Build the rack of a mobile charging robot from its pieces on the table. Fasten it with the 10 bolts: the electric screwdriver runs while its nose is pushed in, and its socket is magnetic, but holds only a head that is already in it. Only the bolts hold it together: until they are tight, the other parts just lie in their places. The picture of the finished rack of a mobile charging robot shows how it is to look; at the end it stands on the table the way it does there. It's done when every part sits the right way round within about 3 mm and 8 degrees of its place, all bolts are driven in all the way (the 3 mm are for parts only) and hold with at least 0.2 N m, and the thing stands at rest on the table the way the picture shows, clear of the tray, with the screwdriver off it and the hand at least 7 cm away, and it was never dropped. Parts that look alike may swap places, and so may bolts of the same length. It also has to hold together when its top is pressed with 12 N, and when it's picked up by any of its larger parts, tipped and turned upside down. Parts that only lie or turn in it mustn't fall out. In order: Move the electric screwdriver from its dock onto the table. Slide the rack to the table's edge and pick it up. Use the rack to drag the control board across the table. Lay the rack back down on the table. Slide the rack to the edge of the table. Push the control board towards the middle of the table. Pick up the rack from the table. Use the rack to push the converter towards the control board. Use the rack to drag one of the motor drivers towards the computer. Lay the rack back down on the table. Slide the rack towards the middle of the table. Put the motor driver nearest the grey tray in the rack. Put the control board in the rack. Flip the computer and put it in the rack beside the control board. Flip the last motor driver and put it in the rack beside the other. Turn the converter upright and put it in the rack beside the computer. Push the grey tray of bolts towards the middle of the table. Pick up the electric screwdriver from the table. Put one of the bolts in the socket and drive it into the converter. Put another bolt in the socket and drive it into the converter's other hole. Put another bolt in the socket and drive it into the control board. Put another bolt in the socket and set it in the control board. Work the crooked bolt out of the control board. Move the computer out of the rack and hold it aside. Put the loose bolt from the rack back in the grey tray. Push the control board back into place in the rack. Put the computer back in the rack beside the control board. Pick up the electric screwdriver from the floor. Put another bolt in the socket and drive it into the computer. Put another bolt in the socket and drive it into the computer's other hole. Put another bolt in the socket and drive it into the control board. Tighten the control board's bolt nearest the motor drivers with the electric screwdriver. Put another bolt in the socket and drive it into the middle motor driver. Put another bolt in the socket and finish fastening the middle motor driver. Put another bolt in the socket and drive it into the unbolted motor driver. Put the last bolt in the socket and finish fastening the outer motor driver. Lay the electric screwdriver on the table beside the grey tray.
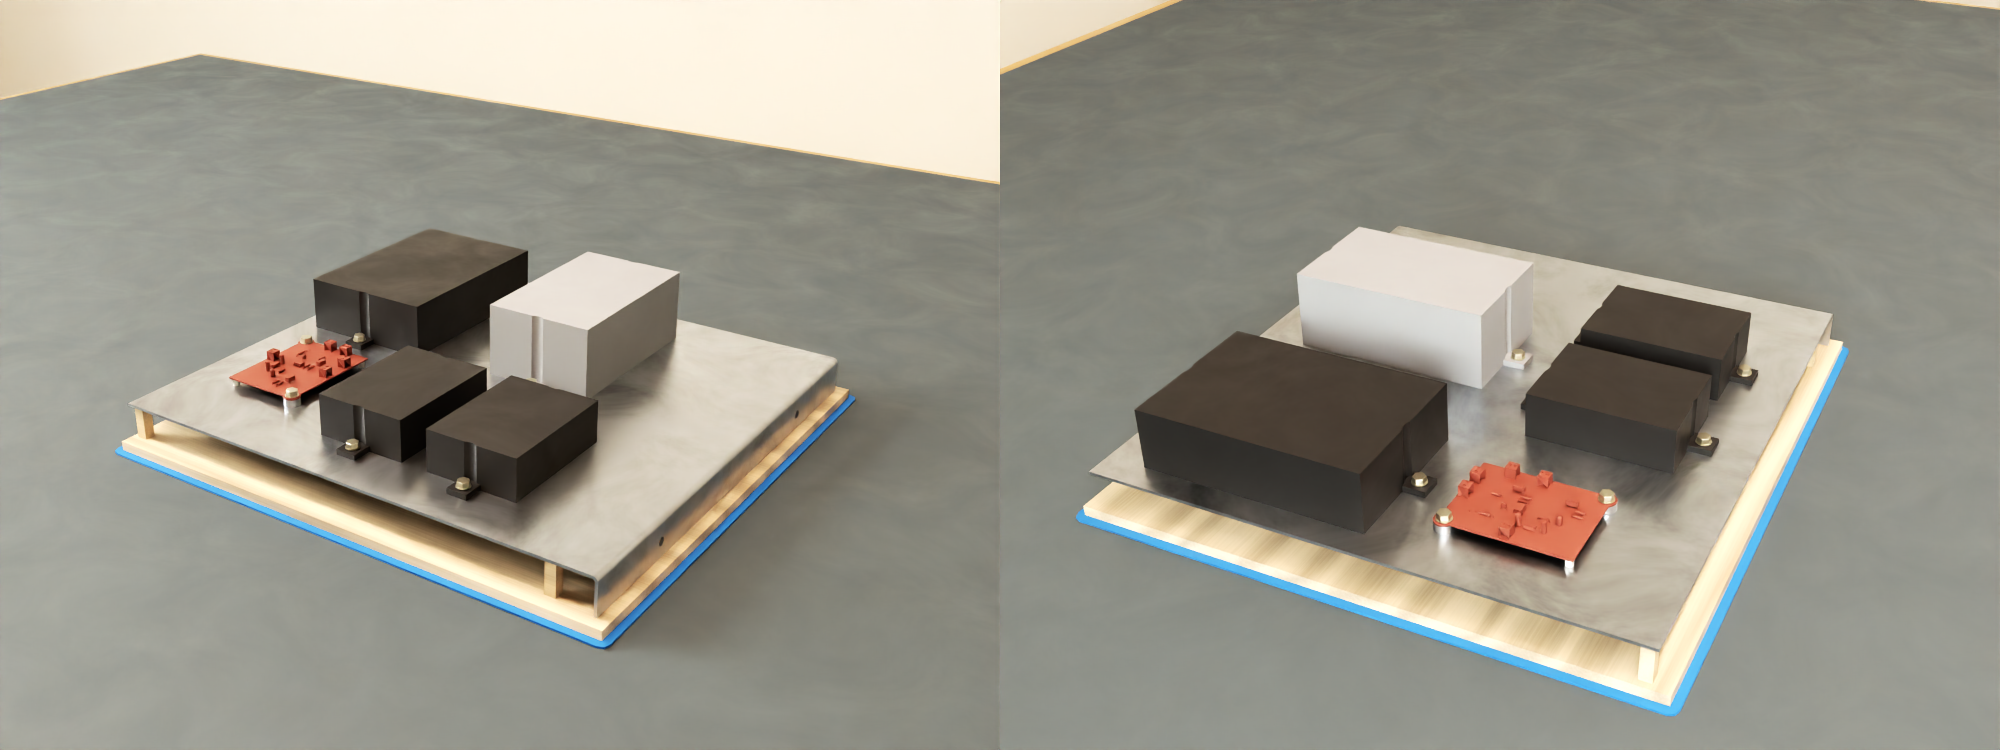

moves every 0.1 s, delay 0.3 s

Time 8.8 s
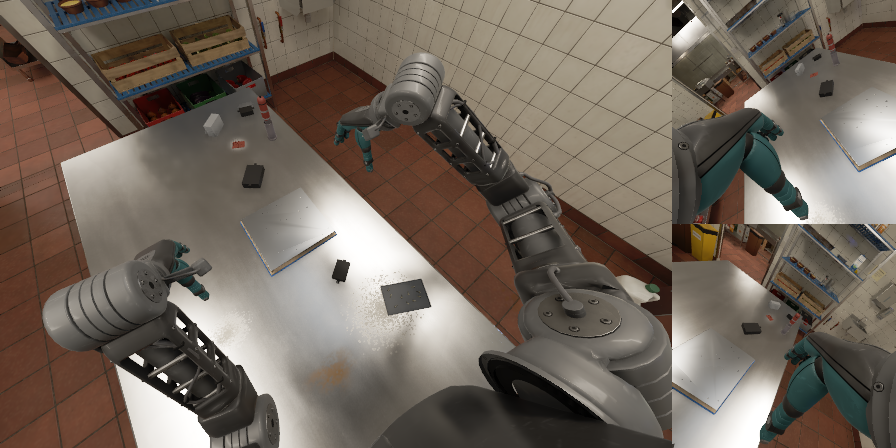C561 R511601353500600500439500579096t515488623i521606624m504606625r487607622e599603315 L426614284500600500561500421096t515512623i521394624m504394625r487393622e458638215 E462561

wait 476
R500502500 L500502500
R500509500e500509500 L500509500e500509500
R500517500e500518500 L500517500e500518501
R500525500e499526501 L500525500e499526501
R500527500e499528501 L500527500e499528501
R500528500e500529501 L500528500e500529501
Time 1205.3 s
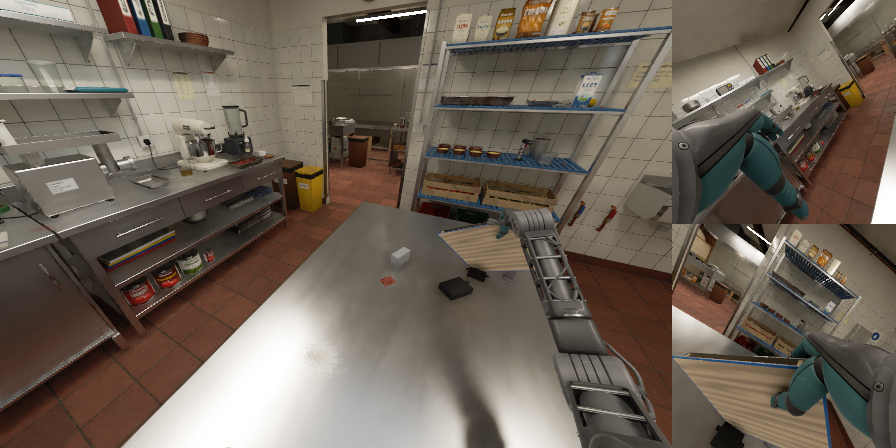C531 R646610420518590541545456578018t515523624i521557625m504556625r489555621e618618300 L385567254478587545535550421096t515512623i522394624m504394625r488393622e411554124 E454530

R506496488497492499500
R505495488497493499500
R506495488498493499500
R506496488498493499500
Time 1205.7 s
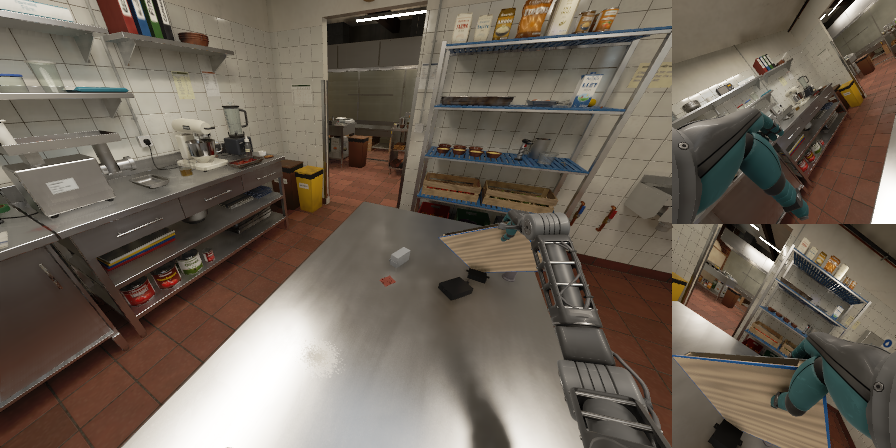C531 R648610415515590542536456582018t515523624i521557625m504556625r488555621e619620298 L385567254478587545535550421096t515512623i522394624m504394625r488393622e411554124 E454530

R506496489498493499500
R505495489498493499500
R506496489498493499500
R506496488498492499500t501545480
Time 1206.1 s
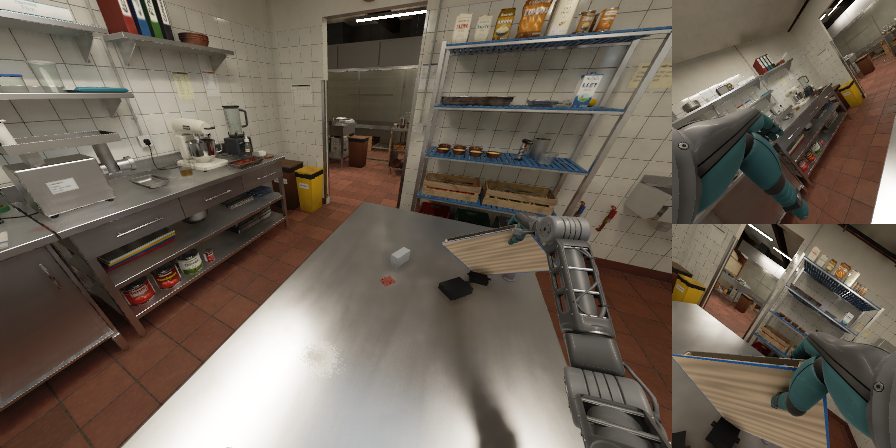C531 R650609411512590541527457586018t514523624i521557625m504556625r488555621e620622295 L385567254478587545535550421096t515512623i522394624m504394625r488393622e411554124 E454530

R506496487498493499500
R505496486498495499500
R505496484498497500500
R504496483498498500500
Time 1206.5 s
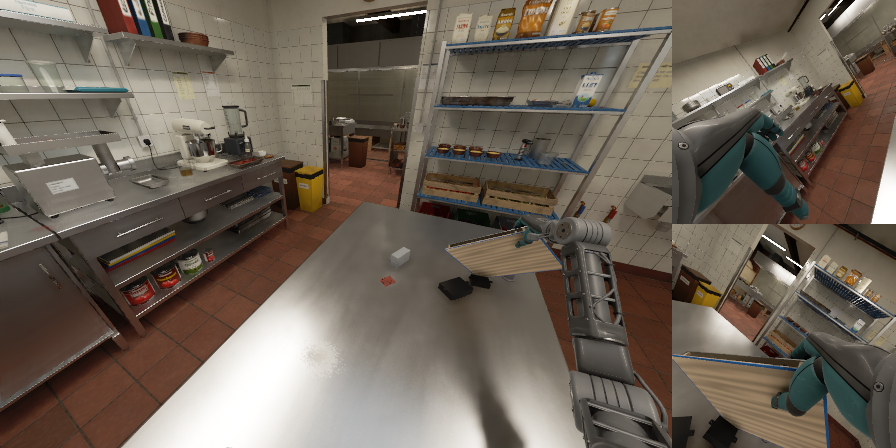C531 R652609406508591541517458589018t514523624i521557625m504556625r488555621e620623293 L385567254478587545535550421096t515512623i522394624m504394625r488393622e411554124 E454530

R504496483
R504495484498500500500
R503496488
Rt502545480
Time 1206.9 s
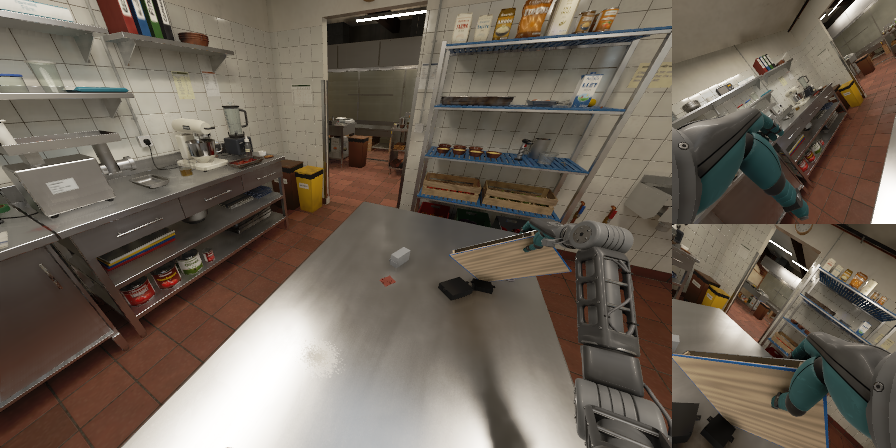C531 R654609399507591541513459590019t514523624i521557625m504556625r488555621e621626290 L385567254478587545535550421096t515512623i522394624m504394625r488393622e411554124 E454530

hold
hold
hold
Rr501490495
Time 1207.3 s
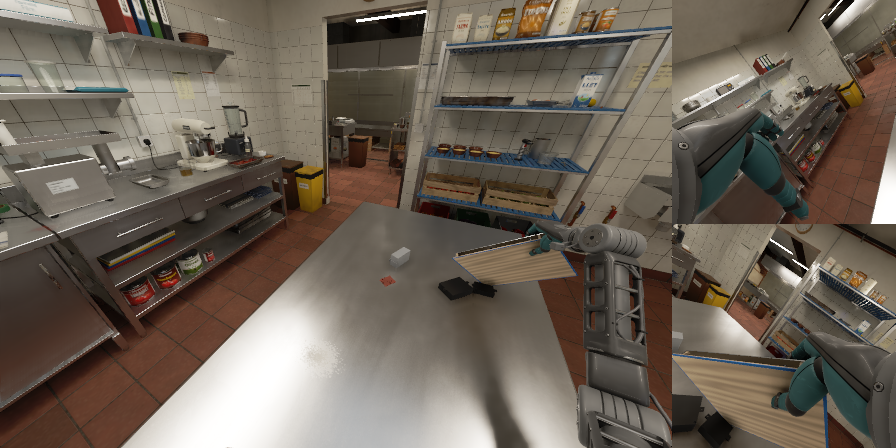C531 R654608395507591540513459590019t514523624i521557625m504556625r488555621e621627288 L385567254478587545535550421096t515512623i522394624m504394625r488393622e411554124 E454530

hold
Rt503545480
Rr500491495
hold
hold
Rr501490495
hold
hold
hold
hold
hold
Rt504545480
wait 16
Rt504545480
hold
hold
hold
hold
Rt505545480
hold
hold
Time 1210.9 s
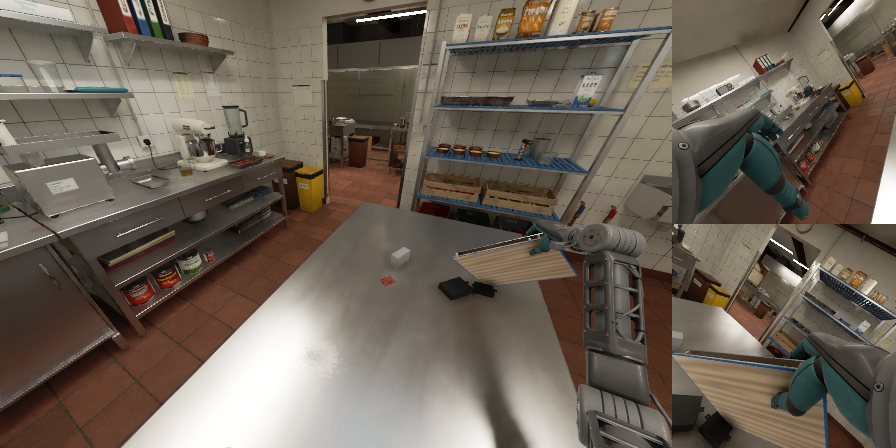C531 R654608395507591540513460591019t514523624i521557625m504556625r488555620e621627288 L385567254478587545535550421096t515512623i522394624m504394625r488393622e411554124 E454530

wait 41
Rr502490495
hold
hold
Rr500492496
hold
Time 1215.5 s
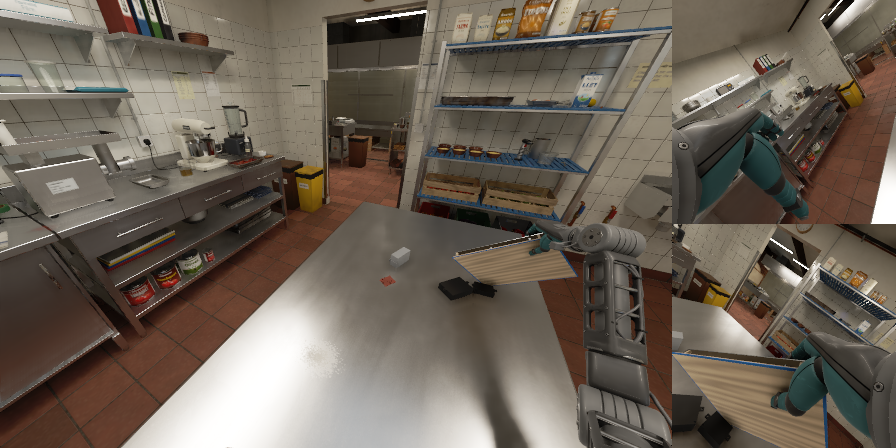C531 R654608395507592540513460591019t515523625i521557625m504556625r488554620e621627288 L385567254478587545535550421096t515512623i522394624m504394625r488393622e411554124 E454530

hold
Rr501491495
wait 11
Rt505546480
R501497501499499500500
R501497502499496499500
R501497503499494499500
R501498503499493499500r500492496
R501498503500493500500
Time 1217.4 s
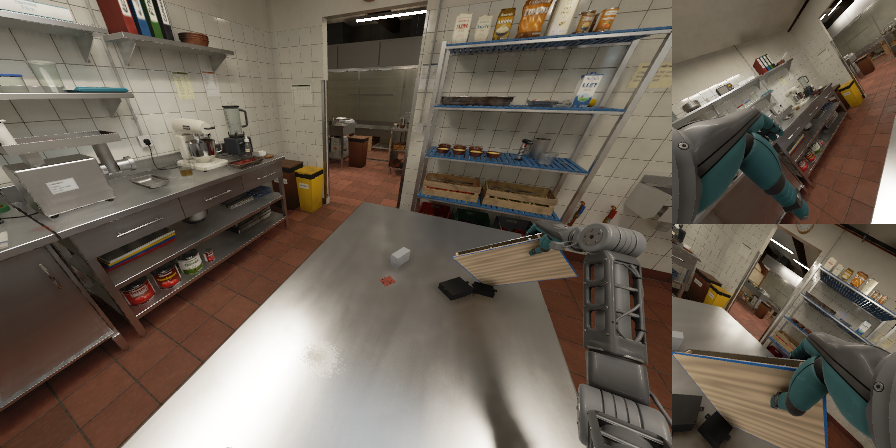C531 R655608396507592540512460591018t515523625i521557625m504556625r489554620e621627288 L385567254478587545535550421096t515512623i522394624m504394625r488393622e411554124 E454530

R501499503500492500500
R501499503500492499500r501491496
R502500503499493499500i499472484
R502500503499493499500
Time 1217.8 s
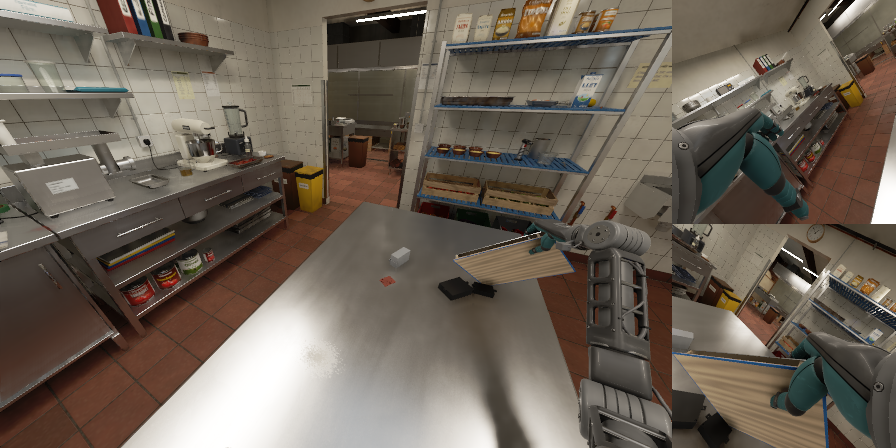C531 R655608397504592540503460592018t515523625i521557625m504556624r488554620e622625290 L385567254478587545535550421096t515512623i522394624m504394625r488393622e411554124 E454530

R501500503500492499500
R501501503500492500500i500472485
R502501502500493500500
R502501502500493499500t502546480
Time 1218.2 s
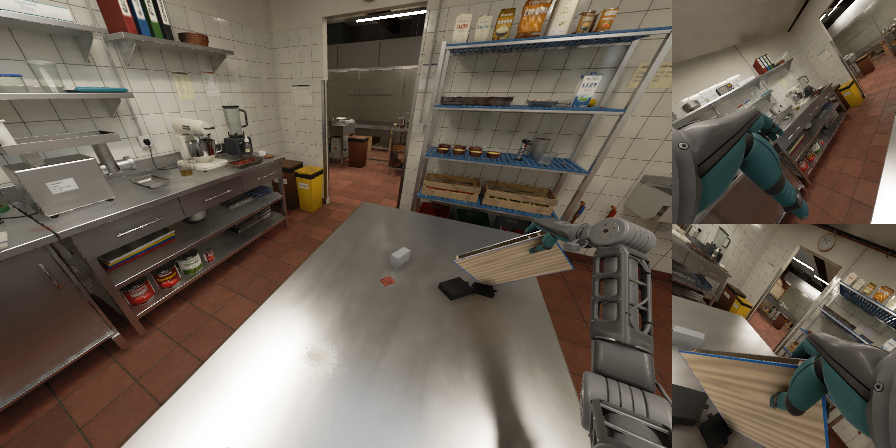C531 R655608398502592539492461592018t517523625i520557625m504555624r488552620e623622291 L385567254478587545535550421096t515512623i522394624m504394625r488393622e411554124 E454530

R501501501500492499500t501546479
R502502498500493500500i500471484
R503501493500494500500
R504501489500495500500t500546479
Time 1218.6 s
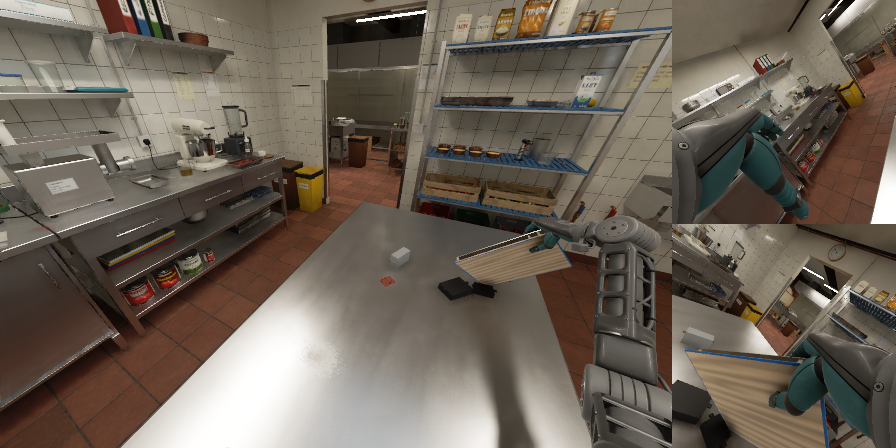C531 R656608398499592539482461590018t518523625i520557625m504555624r488551619e623619293 L385567254478587545535550421096t515512623i522394624m504394625r488393622e411554124 E454530

R504500486
R503499484499498500500t500545480e505503493
R503497483
R503496483498499500500
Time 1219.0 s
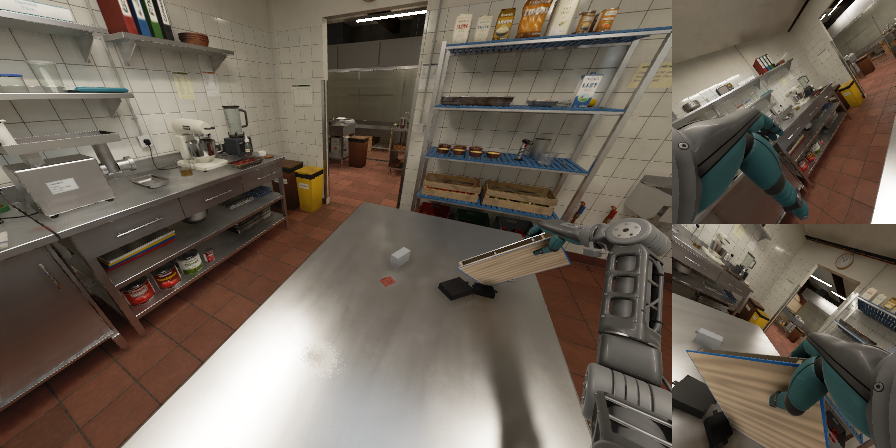C531 R657609395496592540475460588018t517524624i520558625m504555624r488552619e624619293 L385567254478587545535550421096t515512623i522394624m504394625r488393622e411554124 E454530

R503496484
R502497484t500544480
R502497484
R502497483498501500500
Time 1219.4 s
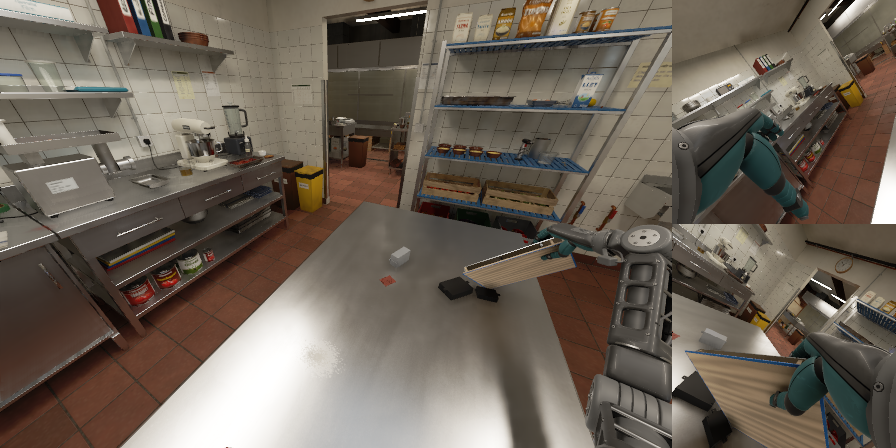C531 R658608389495591541474459588018t517524624i520558625m504556624r488552620e624622289 L385567254478587545535550421096t515512623i522394624m504394625r488393622e411554124 E454530

R502497483498502500500t499544480r501493497
R502497484
R501497485498502500500
R501497487
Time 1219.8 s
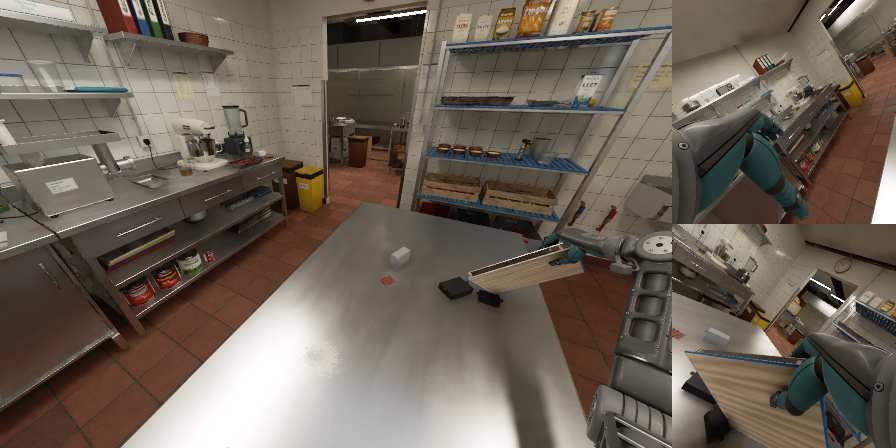C531 R659608382496591541475459588018t517524624i520558625m504556624r488552620e624625286 L385567254478587545535550421096t515512623i522394624m504394625r488393622e411554124 E454530

R501497492
hold
hold
Rt499544480
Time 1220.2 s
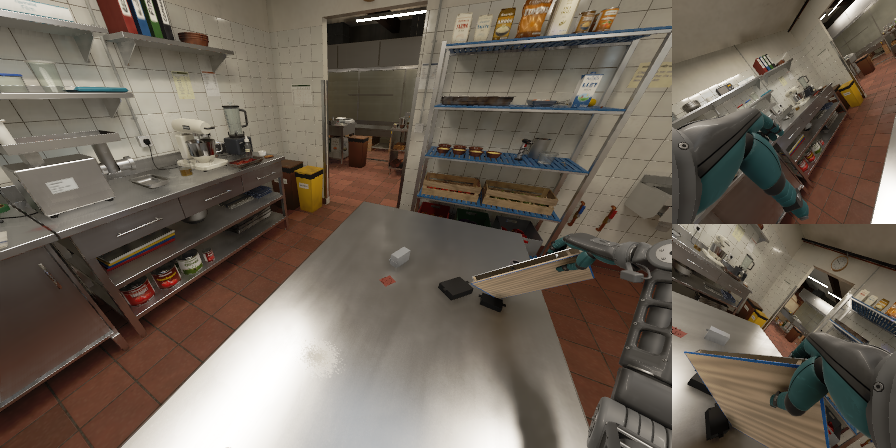C531 R659608376497591541477459588018t516524624i520558625m504556624r488553620e623628283 L385567254478587545535550421096t515512623i522394624m504394625r488393622e411554124 E454530

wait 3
Rt498544480
hold
R500498500498500500500
hold
hold
R501498499
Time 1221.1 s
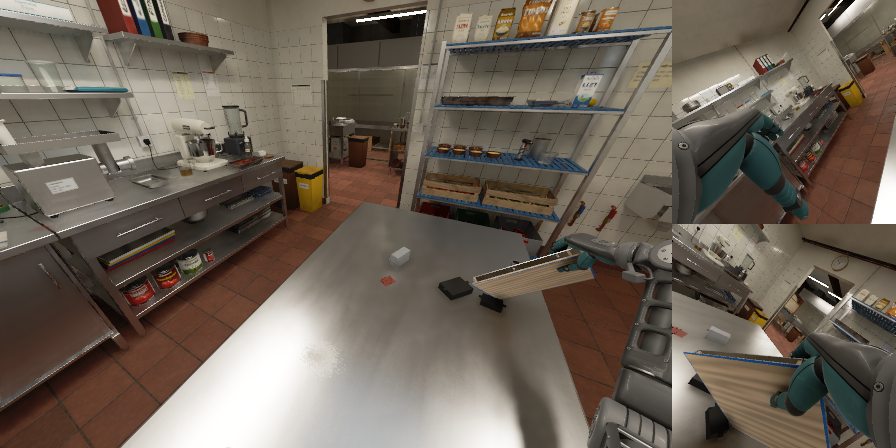C531 R659608376497591541477460589018t516524624i520558625m504556624r488553620e624628283 L385567254478587545535550421096t515512623i522394624m504394625r488393622e411554124 E454530

hold
hold
Rm501489495
hold
Rt498544480
hold
hold
hold
hold
hold
Rt497544480
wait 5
Ri499470483
hold
hold
hold
hold
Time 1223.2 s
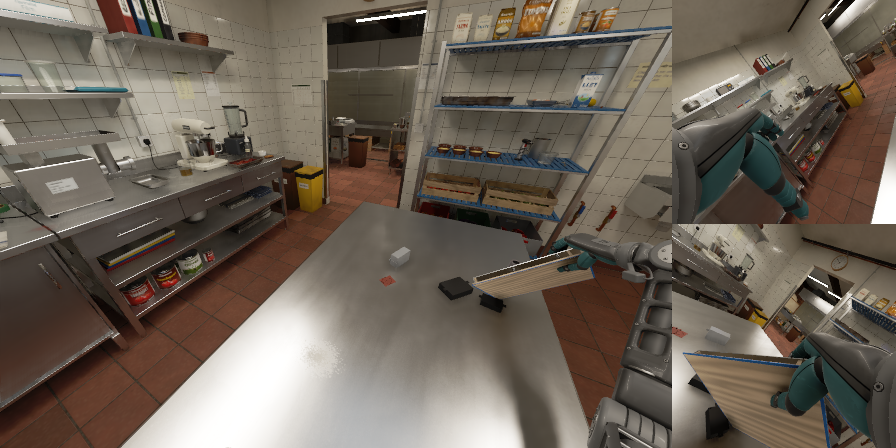C531 R659608376497591541477460589018t515524624i520558625m504556625r488553620e623628283 L385567254478587545535550421096t515512623i522394624m504394625r488393622e411554124 E454530

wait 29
Ri498469483
hold
hold
hold
hold
hold
hold
hold
Rt497544480
hold
hold
hold
hold
hold
hold
hold
hold
hold
hold
hold
hold
hold
hold
Rm501489494
hold
hold
hold
hold
hold
hold
hold
hold
hold
hold
hold
hold
hold
hold
Ri498469482
hold
hold
hold
hold
Rt498544481
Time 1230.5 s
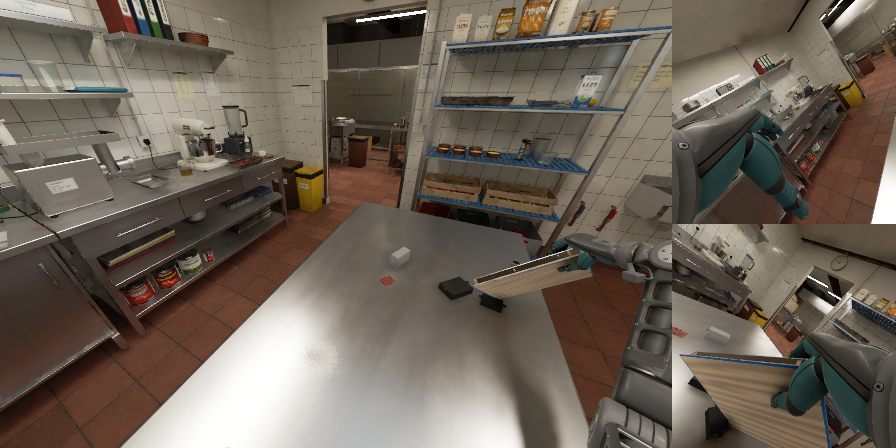C531 R659608376497591541477459589018t515524624i521558625m505556625r488553620e623628283 L385567254478587545535550421096t515512623i522394624m504394625r488393622e411554124 E454530

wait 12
Rm499488494
hold
hold
Rm502489494
hold
hold
hold
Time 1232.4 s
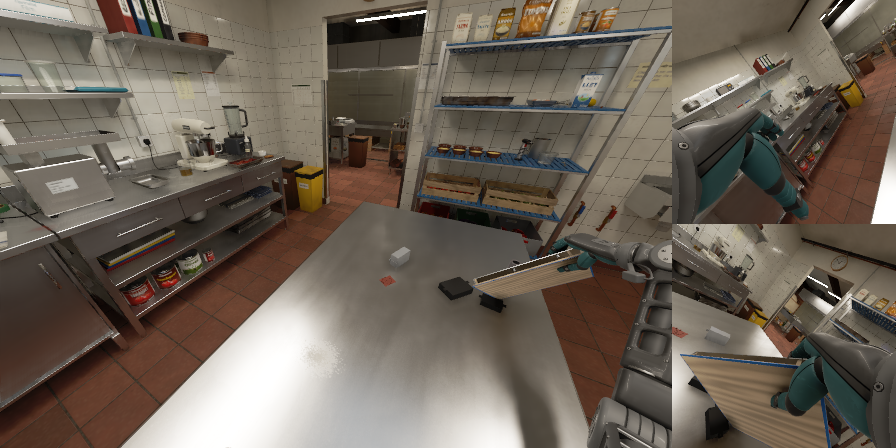C531 R659608376496591541477459589018t515523624i521558625m503556625r488553620e623628283 L385567254478587545535550421096t515512623i522394624m504394625r488393622e411554124 E454530

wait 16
Rt499544480
hold
hold
Rt499544481
hold
hold
hold
hold
hold
hold
hold
hold
hold
Rt498542482i498471483r501494497
R499498500498501497500t496535488i498474487m499491496r501495498
R499498500498502494500t495527492i499479491m499493497r501496498
R499498499498503493500t496519495i499485494m499496498r500498499
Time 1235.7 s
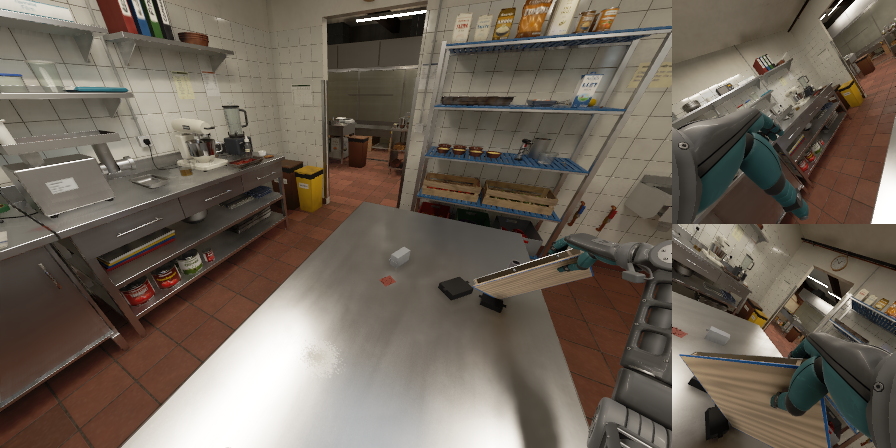C531 R659608376497591541477459589019t515523624i521558625m505556625r488553620e623628283 L385567254478587545535550421096t515512623i522394624m504394625r488393622e411554124 E454530

R499498499498503493500t498514497i501489496m500498499r500499500
R499498501498502494500t500512497i503492497m501499499r500501500
R500499501498501497500t499510498i501493498m501499500r500499500
R501501501t498509498i500494498
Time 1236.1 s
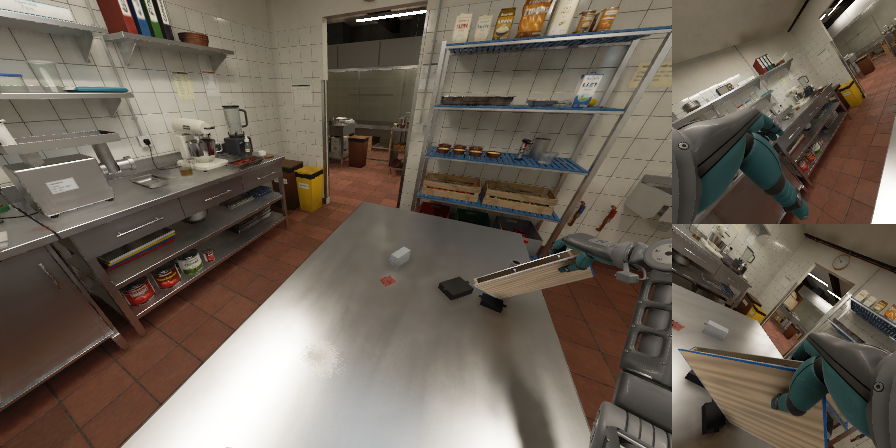C531 R659608376504591541478461589020t514522625i519558625m503556625r488554621e623629282 L385567254478587545535550421096t515512623i522394624m504394625r488393622e411554124 E454530

R501502501t498508499m500499500r500499500
R500503502t498507499i500495499
R500504502t499507499
R500505502m500500499
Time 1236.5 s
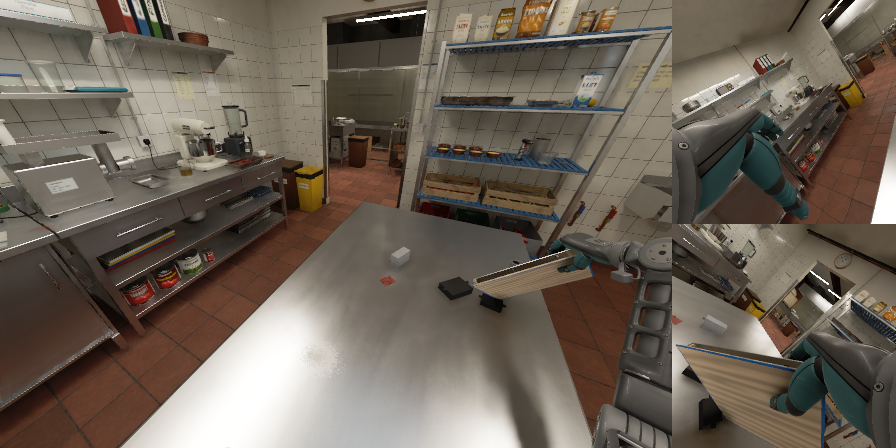C531 R659608376508591540477462590021t516522625i521559626m504557625r488555621e623630281 L385567254478587545535550421096t515512623i522394624m504394625r488393622e411554124 E454530

R500506502t499506499i500496499
R500507502
R500508502
hold
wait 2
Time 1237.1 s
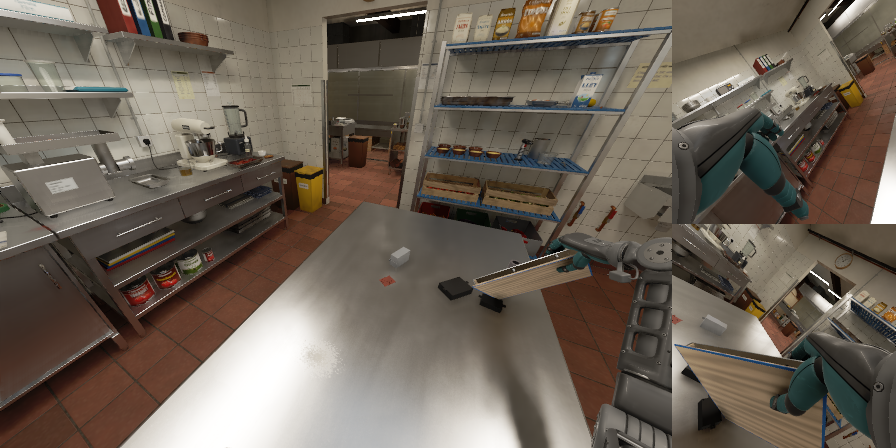C531 R659609377508591540477462590022t516522625i521559626m504558625r488555621e623630281 L385567254478587545535550421096t515512623i522394624m504394625r488393622e411554124 E454530

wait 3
Rm500500501
Ri499495498
R500508502t500518496i499488496m500495499r500497499
R500511502499500500500t502533489i499480491m501491495r500495498
Rt505546479i499472486m501487493r501493497
R499511501i498472486r501493497
hold
